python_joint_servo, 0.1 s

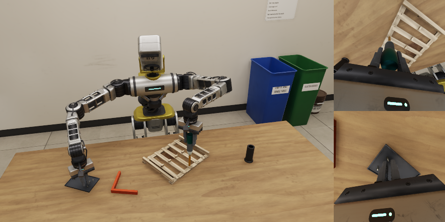R joints 80 55 -91 67 -92 79 -14, 515 -415 27, 0 0 -100, 43 -90 0, 10. L joints 106 30 -100 87 -76 89 14, 488 130 184, 0 0 -100, -66 -75 0, 37. Torso joints 329. Base. Camera 1445 -112 931, -86 12 -50, 15 99 -4
right.servo_j([1.392, 0.960, -1.582, 1.168, -1.602, 1.383, -0.236])
right.gripper.move(0.010)
left.servo_j([1.849, 0.529, -1.746, 1.512, -1.324, 1.557, 0.246])
left.gripper.move(0.037)
torso.move(0.329)
base.move(0.000, 0.000, 0.000)

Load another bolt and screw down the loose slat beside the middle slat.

right.servo_j([1.384, 0.957, -1.583, 1.163, -1.603, 1.374, -0.238])
left.servo_j([1.849, 0.527, -1.747, 1.513, -1.328, 1.558, 0.248])
left.gripper.move(0.027)
